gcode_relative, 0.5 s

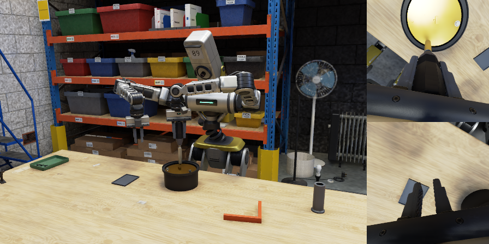R 369 -262 163, -1 1 -100, -61 79 1, 19. L 385 -28 213, 0 1 -100, 50 -86 -1, 34. Base. Camera 1634 596 602, -88 -42 -23, -43 90 -3

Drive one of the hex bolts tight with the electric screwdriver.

T2 G91 G1 X-0.4 Y-0.1 Z-4.1 A0.0 B0.0 C0.0 S23.7
